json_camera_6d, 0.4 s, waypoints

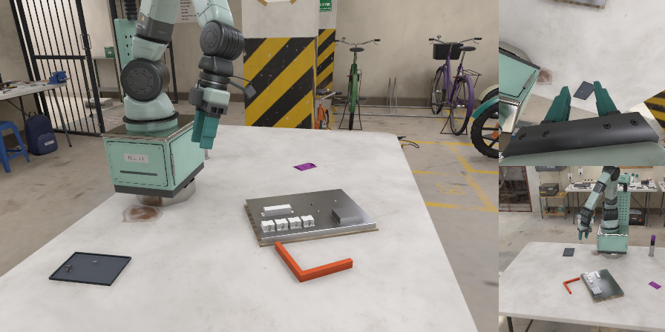R -110 -60 807, -23 94 24, 48 32 -82, 45. Camera 1271, -2 -93 -37
{"arm": {"position": [-0.110, -0.060, 0.807], "rotation": [0.850, 0.072, 0.522, 0.475, 0.324, -0.818], "gripper": 0.045}}

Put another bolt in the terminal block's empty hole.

{"arm": {"position": [-0.183, -0.018, 0.776], "rotation": [0.891, 0.298, 0.342, 0.225, 0.366, -0.903], "gripper": 0.035}}
